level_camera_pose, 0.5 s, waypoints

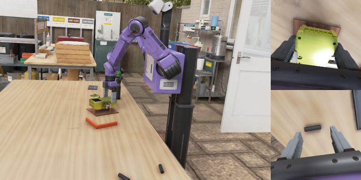R -172 497 2108, 0 100 0, -99 0 13, 66. L -133 482 1566, 0 100 0, 57 0 -82, 89. Base. Camera 1320, 2 25 97, 100 -7 0
R457624777500600500401500513066 L467621641500600500557500418089 B500500500

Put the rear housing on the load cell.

L467621641500600500557500418094
